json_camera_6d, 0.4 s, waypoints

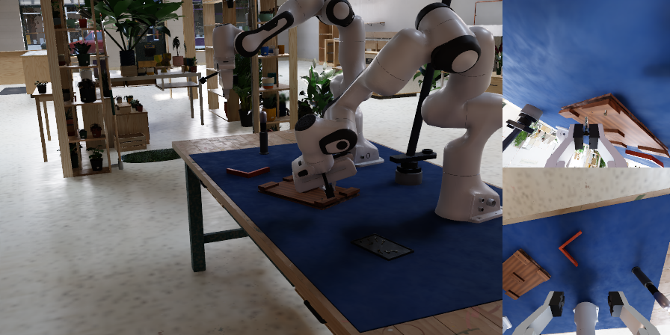R -106 -302 2206, 4 97 26, -15 -25 96, 50. L 254 68 1721, 34 71 61, -94 32 15, 6. Camera 610, -3 -96 -26
{"right": {"position": [-0.106, -0.302, 2.206], "rotation": [-0.987, 0.074, -0.140, -0.154, -0.249, 0.956], "gripper": 0.050}, "left": {"position": [0.254, 0.068, 1.721], "rotation": [0.084, 0.626, -0.776, -0.936, 0.317, 0.154], "gripper": 0.006}}

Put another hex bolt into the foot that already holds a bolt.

{"right": {"position": [-0.106, -0.302, 2.207], "rotation": [-0.987, 0.074, -0.143, -0.157, -0.250, 0.956], "gripper": 0.050}, "left": {"position": [0.263, 0.056, 1.790], "rotation": [-0.105, 0.781, -0.615, -0.980, 0.023, 0.196], "gripper": 0.000}}
